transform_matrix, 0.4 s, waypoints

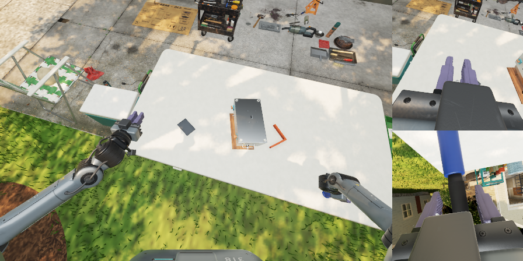R 190 -787 906, -23 -81 -53, 96 -28 0, 60. L 506 247 1187, 89 -16 -42, -18 -98 0, 18. Base. Head 0 69. Camera 216 0 1759, 36 0 -93, 0 -100 0
right matrix: 0.151 0.961 -0.232 0.190 0.512 -0.277 -0.813 -0.787 -0.845 0.004 -0.534 0.906; gripper: 0.060
left matrix: 0.414 -0.183 0.892 0.506 -0.079 -0.983 -0.164 0.247 0.907 -0.003 -0.421 1.187; gripper: 0.018
base: 0.000 0.000 0.000
head: 0.001 1.200

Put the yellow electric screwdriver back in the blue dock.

right matrix: 0.150 0.961 -0.233 0.201 0.512 -0.277 -0.813 -0.745 -0.846 0.003 -0.534 0.920
left matrix: 0.414 -0.182 0.892 0.506 -0.079 -0.983 -0.165 0.247 0.907 -0.002 -0.422 1.187
head: 0.000 1.200
